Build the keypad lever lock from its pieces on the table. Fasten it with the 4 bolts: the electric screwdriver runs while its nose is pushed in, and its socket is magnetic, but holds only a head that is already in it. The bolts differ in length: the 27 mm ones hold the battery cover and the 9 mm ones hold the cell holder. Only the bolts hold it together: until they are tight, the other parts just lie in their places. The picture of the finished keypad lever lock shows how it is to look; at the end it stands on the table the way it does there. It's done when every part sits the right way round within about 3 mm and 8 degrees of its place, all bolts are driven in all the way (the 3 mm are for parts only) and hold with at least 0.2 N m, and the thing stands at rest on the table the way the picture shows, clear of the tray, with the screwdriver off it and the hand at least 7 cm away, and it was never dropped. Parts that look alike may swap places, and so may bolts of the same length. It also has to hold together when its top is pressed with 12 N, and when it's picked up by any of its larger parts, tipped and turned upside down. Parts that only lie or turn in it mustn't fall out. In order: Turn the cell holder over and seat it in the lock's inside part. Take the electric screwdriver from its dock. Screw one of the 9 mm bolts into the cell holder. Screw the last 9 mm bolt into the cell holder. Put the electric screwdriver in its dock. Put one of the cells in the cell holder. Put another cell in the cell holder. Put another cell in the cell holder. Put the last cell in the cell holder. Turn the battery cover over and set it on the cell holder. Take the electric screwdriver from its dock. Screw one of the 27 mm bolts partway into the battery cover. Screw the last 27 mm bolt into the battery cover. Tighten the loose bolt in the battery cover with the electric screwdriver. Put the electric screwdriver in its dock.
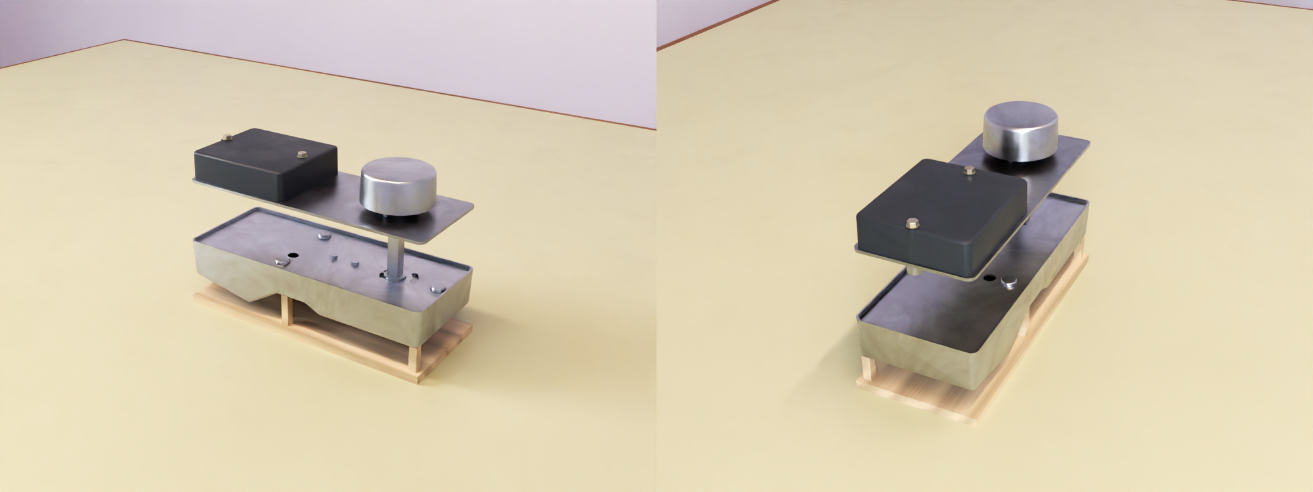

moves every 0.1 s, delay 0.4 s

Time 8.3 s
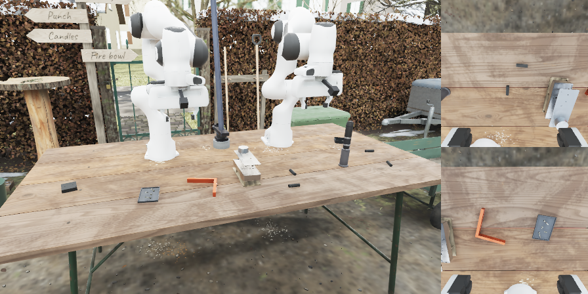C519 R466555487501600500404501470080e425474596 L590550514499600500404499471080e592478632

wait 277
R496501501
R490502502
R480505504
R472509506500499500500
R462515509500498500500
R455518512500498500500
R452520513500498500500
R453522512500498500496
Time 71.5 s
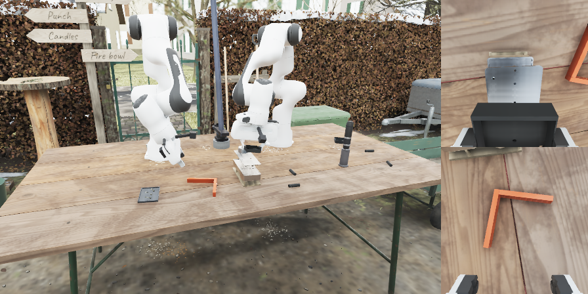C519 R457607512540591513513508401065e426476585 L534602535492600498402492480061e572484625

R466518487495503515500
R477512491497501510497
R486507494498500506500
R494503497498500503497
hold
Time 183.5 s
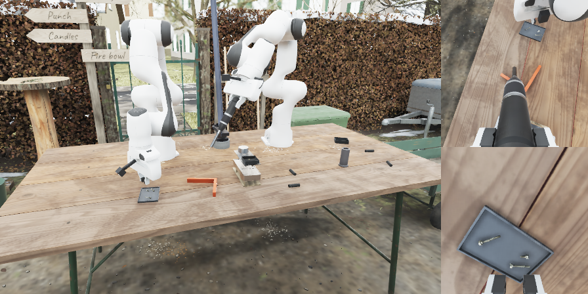C519 R424625504500600500441501580016e424482570 L513552529452583471449501586033e583475644

R495507507500527500500
R496506507500519501500
R496505507501511501500
R497503504500505500500
hold
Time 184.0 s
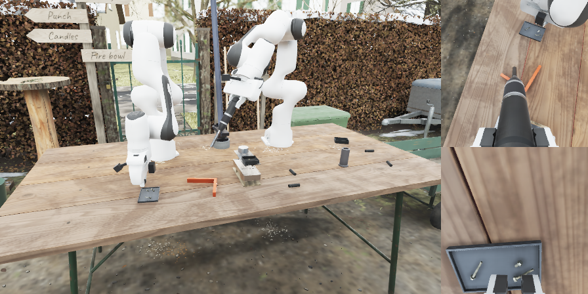C519 R421628507500600499500501600013e426483568 L513552529452583471449501586033e583475644

hold
hold
hold
hold
hold
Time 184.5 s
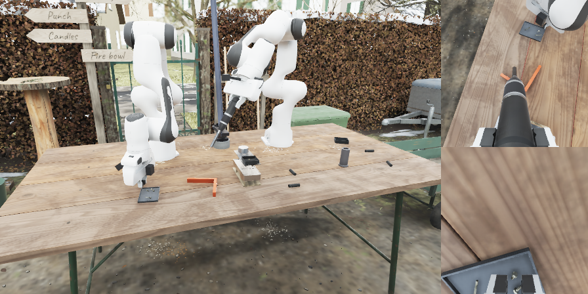C519 R419630510500600499520501598013e427484567 L513552529452583471449501586033e583475644

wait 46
R501500500501499500505
R504502499501496500500
R506506498502493500500
R509510498503491500500
R510511498504490499500
R507509498502492499500
R502507499501496500500
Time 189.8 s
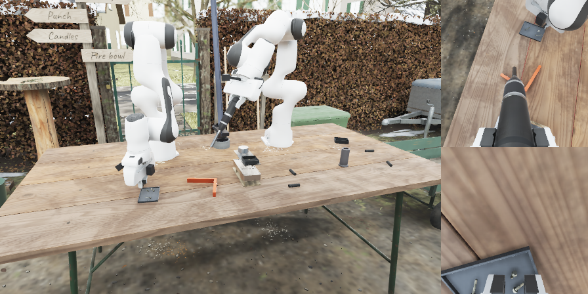C519 R421631510500600500516500599018e428485566 L513552529452583471449501586033e583475644

R501504499500499500503
R501502500
R500501501
R499501500500500500497
hold
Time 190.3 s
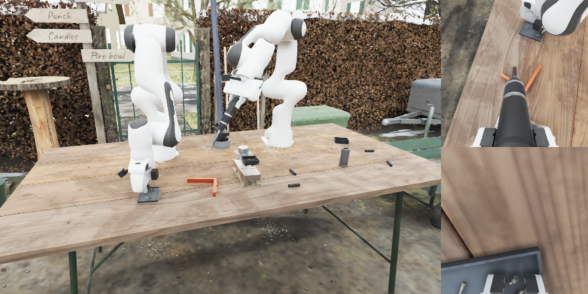C519 R424636509500600505503495600018e429488562 L513552529452583471449501586033e583475644

R500501499
hold
R500501500
R500501500500500500497
hold
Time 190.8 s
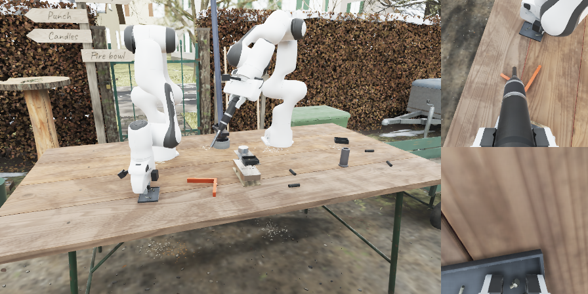C519 R424636509500600505503495600018e429488561 L513552529452583471449501586033e583475644

R500501501500500500497
hold
R500501501500500500497
hold
R500501500500500500497
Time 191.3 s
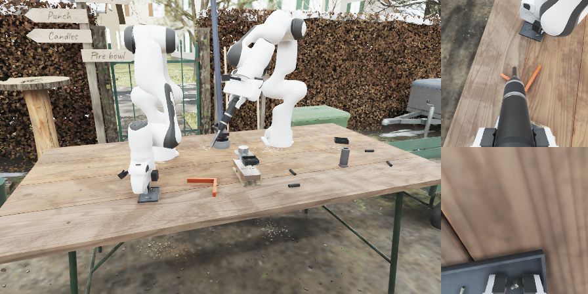C519 R424637508500600504503496600012e429488561 L513552529452583471449501586033e583475644

hold
hold
hold
hold
R500501501501500500507
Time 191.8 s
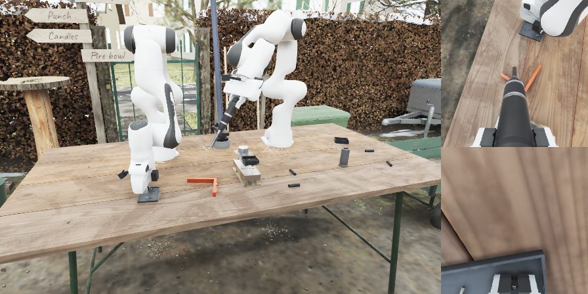C519 R424637508500600504503496600006e429488561 L513552529452583471449501586033e583475644

hold
R500501500500500500500
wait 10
R500500500
R500498501
R499496499500499500500
R499494494500494500500
R500494490500489500500
R500497487500484500500
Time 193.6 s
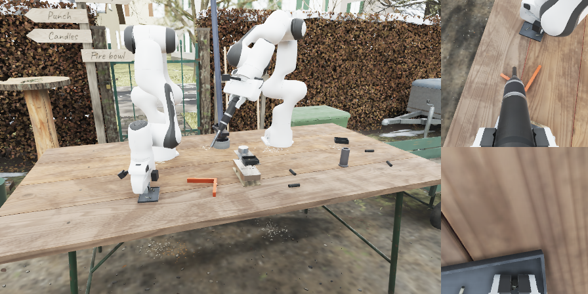C519 R424636509500600505503495600006e429488561 L513552529452583471449501586033e583475644

R500501487500484500500
R499504491500489500500
R500504495499495500500
R500504498
hold
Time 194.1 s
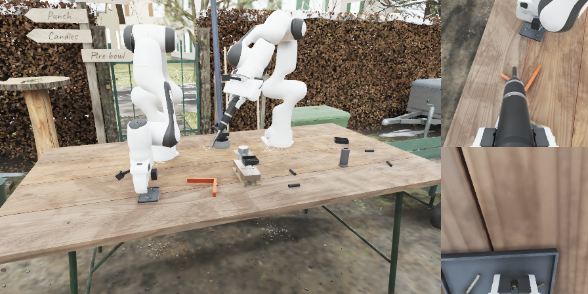C519 R424635504499600505482495598006e428488561 L513552529452583471449501586033e583475644

R500501500500500500500
hold
hold
hold
hold
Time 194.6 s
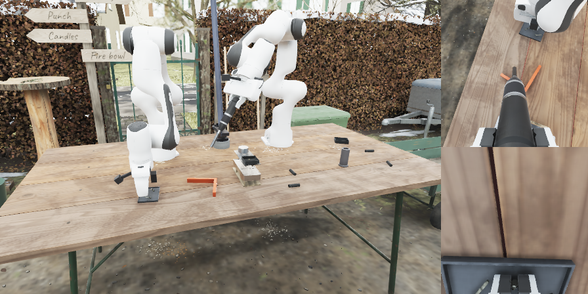C519 R424636503499600504478496597006e428490559 L513552529452583471449501586033e583475644

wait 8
R500500501500500500514
R500500501500500500509
R500500500
hold
hold
R500499500
R500496501500499500500
R501492501500497500500
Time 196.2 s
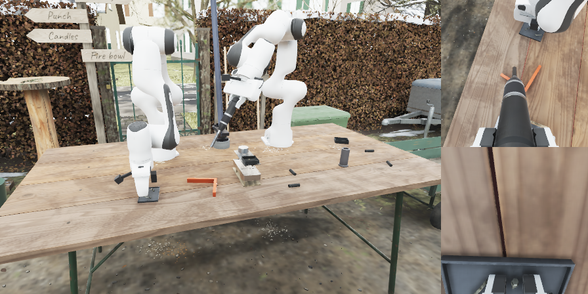C519 R424636503499600504478496597015e428490559 L513552529452583471449501586033e583475644

R501488501500493500500
R502486501500486499500
R502486500500477499500
R502490500500468498500
R502494501500461498500
R502497501500458498500
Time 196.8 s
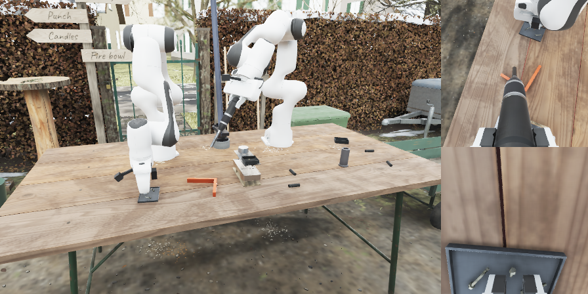C519 R424632503499600504467496594015e427487563 L513552529452583471449501586033e583475644

R502499501500456498497
R502499500500456498500
R503498500500456498500
R502498500499457498500
R502500501499457498500
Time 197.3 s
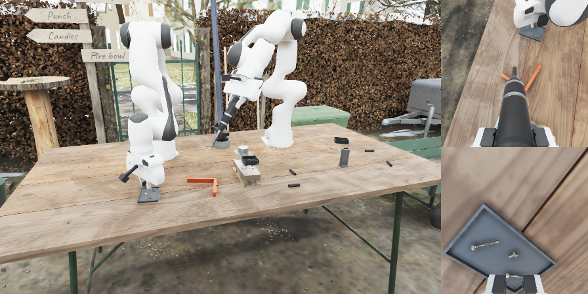C519 R425629504499600503413498549015e423484566 L513552529452583471449501586033e583475644

R503501501500457499500
R504501501500456499500
R503501500499456499500
R502501500499457499500
R503502500500457499500e487502498
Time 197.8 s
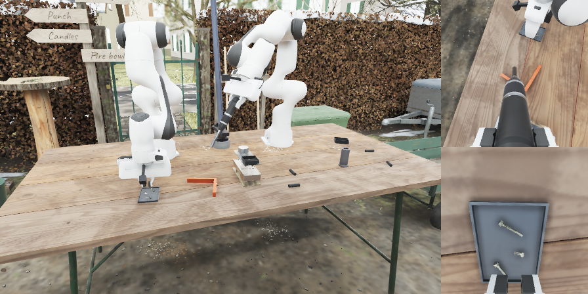C519 R427628505500600503405501468012e419484566 L513552529452583471449501586033e583475644

R503502500500457499500
R503502501500457499500
R503502501499458499500
R504502501499464499500
R505502501500472499500
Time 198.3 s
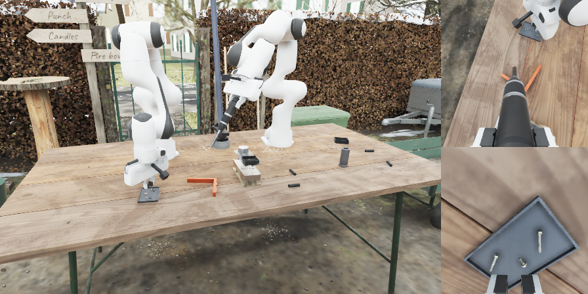C519 R428629505499600502459501409012e413485565 L513552529452583471449501586033e583475644

R505502501500481499500
R503503502500489500500
R501502501500496500500
hold
hold
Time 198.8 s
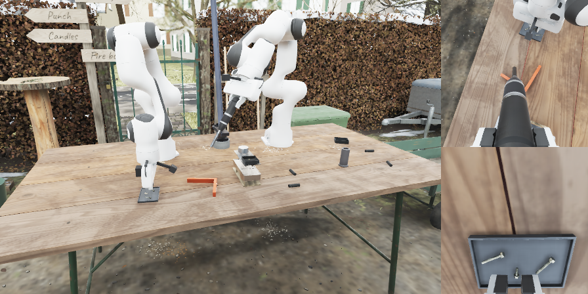C519 R430630505500600500519500402012e410486564 L513552529452583471449501586033e583475644

hold
hold
hold
hold
hold
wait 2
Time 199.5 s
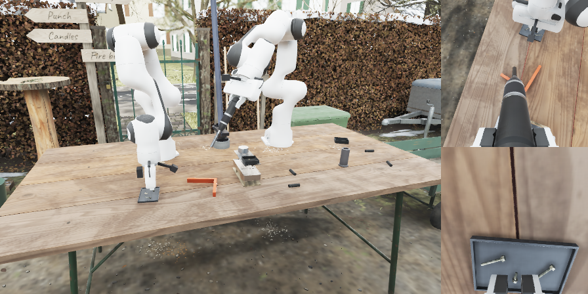C519 R430630506500600500523500403012e410487564 L513552529452583471449501586033e583475644

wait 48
R499501500500502500500
R497504499501505500500
R494507498503508500500
R492509497504511501500
R493510497503510501500
R496509497501506500500
R498507499501503500500
R500503499
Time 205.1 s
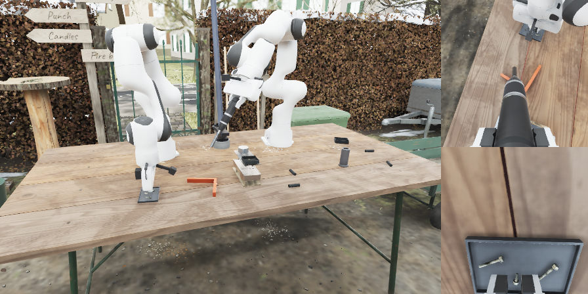C519 R428633505500600504511504401012e409488561 L513552529452583471449501586033e583475644

R500501500
R499501500
hold
R501501500
hold
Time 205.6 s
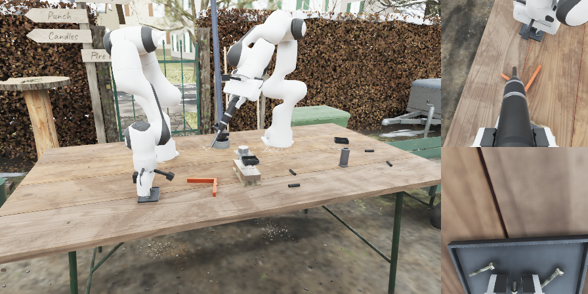C519 R427636504500600506505506400012e408490559 L513552529452583471449501586033e583475644

hold
R500500499
R500500499500500500488
hold
hold
hold
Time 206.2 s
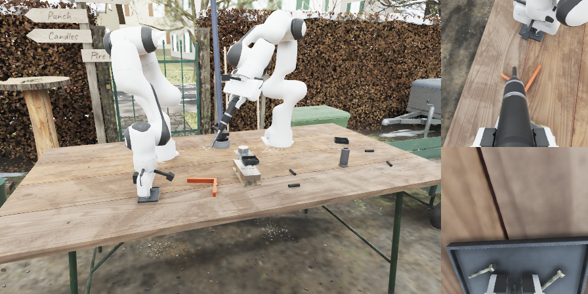C519 R427636504500600506505506400012e408491558 L513552529452583471449501586033e583475644

hold
hold
hold
hold
hold
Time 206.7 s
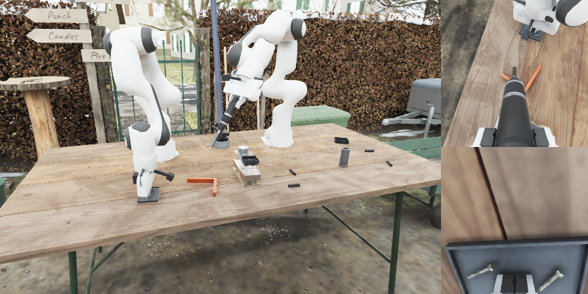C519 R427636504500600506505506400002e408491558 L513552529452583471449501586033e583475644

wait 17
R500498500
R500495500
R501490501500502500500
R504485501501504499500
R511479501502510497500
R517476502504517496500
R521476503507526495500
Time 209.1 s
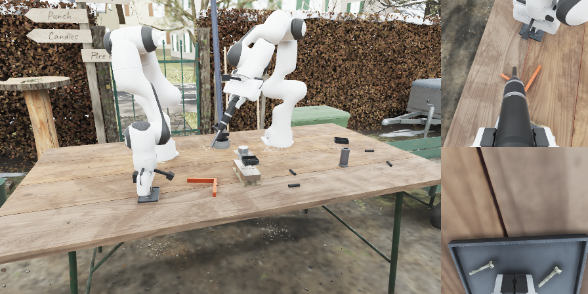C519 R427634504500600506504506400002e409489560 L513552529452583471449501586033e583475644

R523477502510533494500
R525478502512537493500
R525479504514538493500
R525480503516539494500
R525479501518539496500
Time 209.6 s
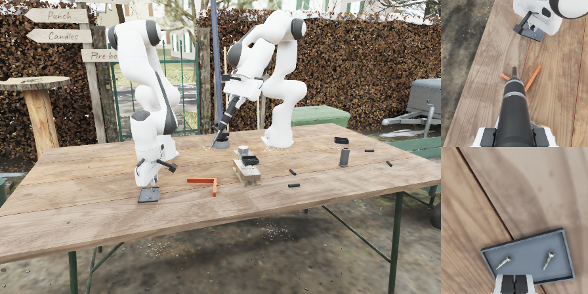C519 R436623505511599513467516407002e411483569 L513552529452583471449501586033e583475644

R526480501520537497500
R525481502521536497500
R526481502523536498500
R527480502525535499500
R527480501526533500500
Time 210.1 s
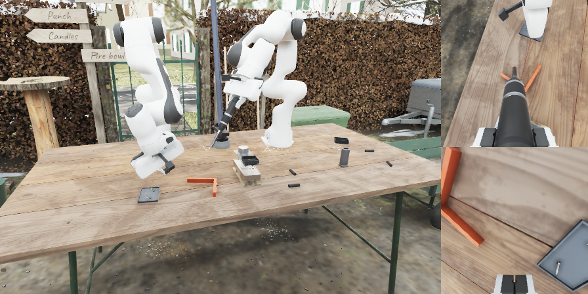C519 R449612506532592524421540453002e414481573 L513552529452583471449501586033e583475644

R527481501528532501500
R526481501530530502500
R525482502531529502500
R526484503529526502500e496504493
R528487504527522503500
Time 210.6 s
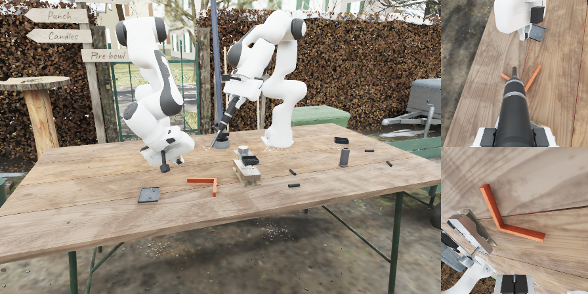C519 R464601507554576535417542536002e417480574 L513552529452583471449501586033e583475644

R528493506521516502500
R527500508515511501500
R524506510509506500500
R519509510
R514509508
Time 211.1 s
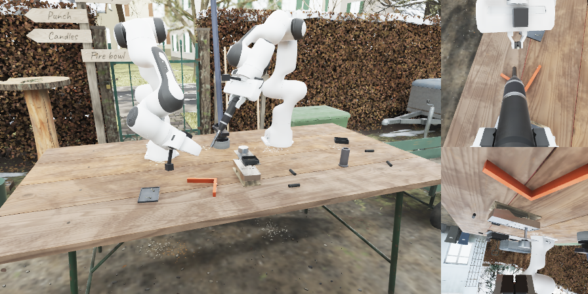C519 R477594508567561542441510580002e416481571 L513552529452583471449501586033e583475644

R509506506
R504504503
hold
hold
hold
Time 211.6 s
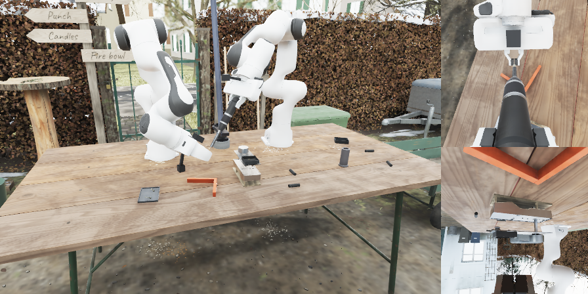C519 R488597512570556543447501585002e417483568 L513552529452583471449501586033e583475644

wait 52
L501502501
L502506502
L501507501
L499505500
L497504499
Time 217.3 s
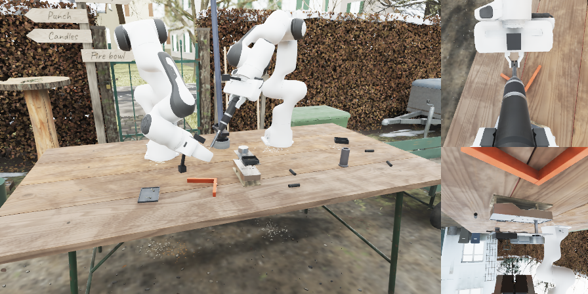C519 R488598513570557543447501585002e418484567 L513552529452583471449501586033e583475644

L497504498
L497504498
L498502499
L499501499
L500501499
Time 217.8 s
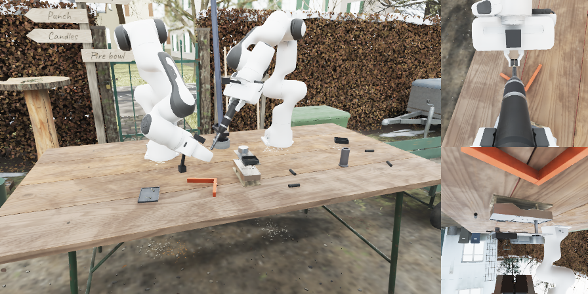C519 R488598513570557543447501585002e418484567 L513556529452583471449501586033e582475643

R501499500 L499501499
L498500499
L497500499
R500499501 L497500499
R500499500497500505500 L497500499
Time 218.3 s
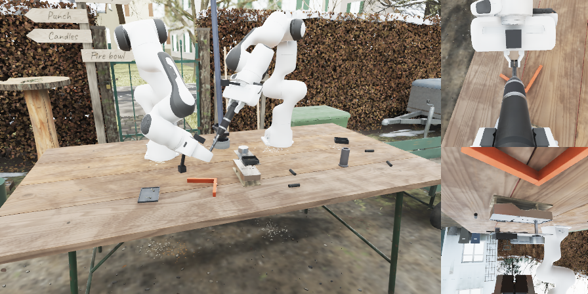C519 R488598513570557543447501585002e418484567 L512557528452583471449501586033e582476642

R499498500494501510500
R500498500492500513500
R500498500491500513500 L499501501500499501500
R500499500494500509500 L499501501506489505500
R500498500497500504500 L499501500513477510500
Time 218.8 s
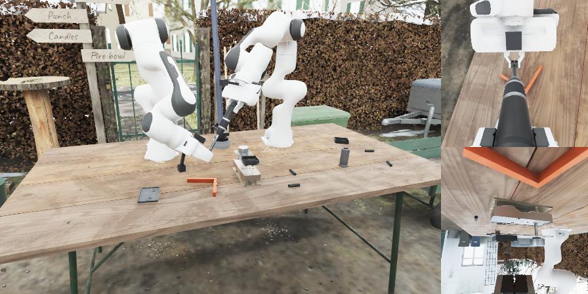C519 R488598513566563540447501585002e420482571 L511556528453583471449501586033e581476641

R501499500 L498501500517470512500
L499501500518469512500
L499501500518469512500
L499501499518469513500
L499501499518469513500
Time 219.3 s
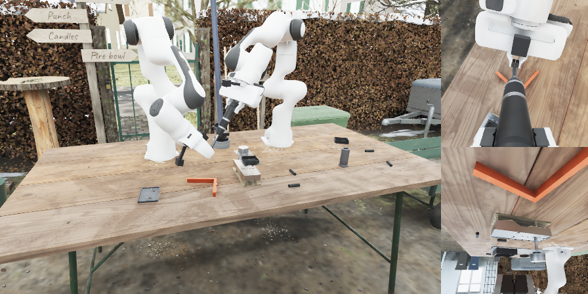C519 R487597512557575534448501585002e424479576 L511556528452583471428482566033e581476641

L498499500518470512500
L498499501512479509500
hold
hold
L499499500500501501500
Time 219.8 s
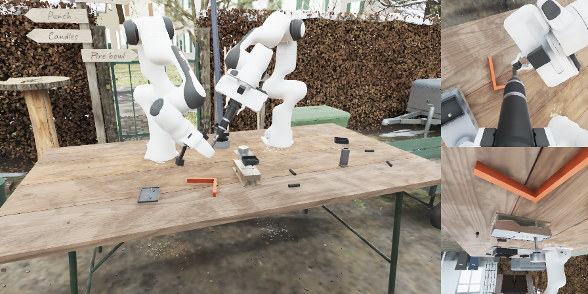C519 R487597512557575534447501585001e424479576 L511557528452583471412453512033e581476641

hold
hold
hold
hold
hold
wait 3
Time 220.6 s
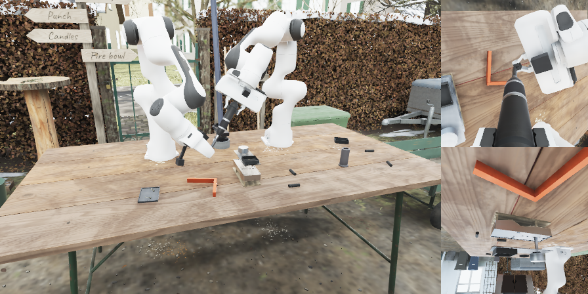C519 R488597513557574534447501585001e424479576 L511557528452582470414449497033e581476641

hold
hold
L499499500
hold
hold
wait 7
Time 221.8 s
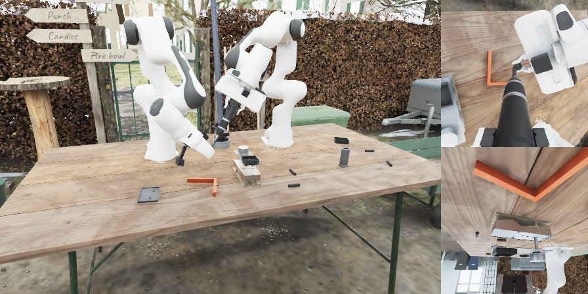C519 R488597513557574535447501585000e424479576 L511557528452583470414449497033e581476641

hold
hold
hold
hold
hold
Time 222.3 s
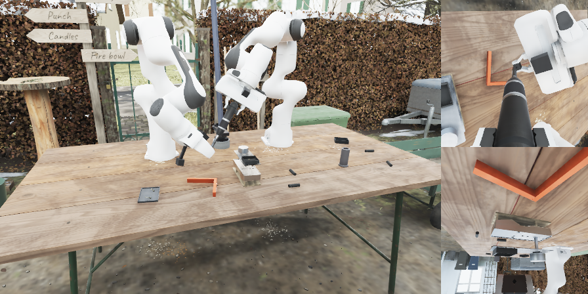C519 R488597513557574535447501585000e424479576 L511557528452582470414449497033e581476641

hold
hold
hold
hold
R500501500500500500514
R500501500500500500510
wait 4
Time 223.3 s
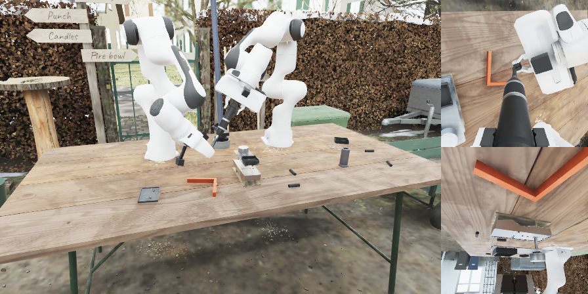C519 R488597513557574535447501585013e423479576 L510557528451582471414448497033e581476641

hold
R499498500
R497496499
R492493497500500501500 L501499500
R487491496499500502500 L502499500
R479491498497500505500 L507498500501500498500
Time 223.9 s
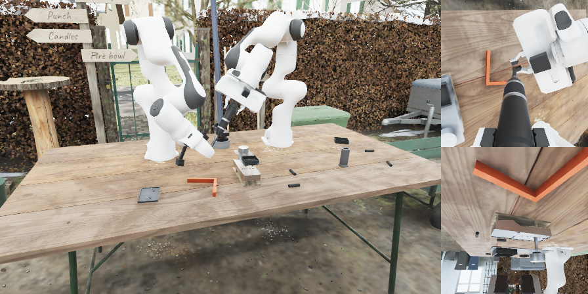C519 R487597513557574535447501585012e424479576 L511557528451582471415448497033e581476641

R471494501495500509500 L512496500503500495500
R463496505491500514500 L519494500506500491500
R457498508487500520500 L524493500509500486500
R455499511485500524500 L529494500511500482500
R454500512484500526500e524498554 L531498500513500479500
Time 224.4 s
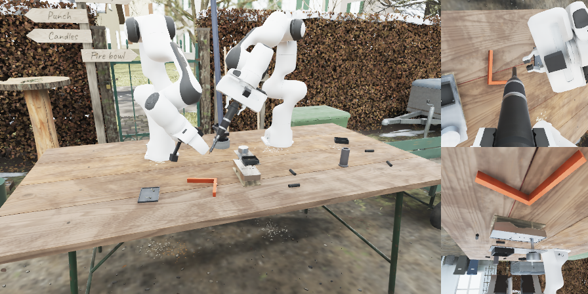C519 R480594512553578532447501585012e424477581 L513557528453584472413450497032e581476641

R458500511485500524500 L529503500513500480500
R463501509488500521500 L524507500511500483500
R473502506492499515500 L518511500507500488500
R482502504495499509500 L513513500504500493500
R491501502497500504500 L506512500502500496500
